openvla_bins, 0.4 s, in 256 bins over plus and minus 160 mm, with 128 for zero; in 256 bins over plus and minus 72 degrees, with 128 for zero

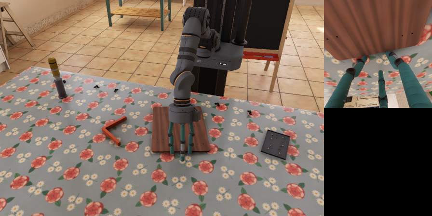R 78 180 990, 1 97 25, 86 -14 49, 69. Base. Camera 766, -1 -80 -60

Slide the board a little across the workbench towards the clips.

128 124 133 128 128 128 138 128 128 128
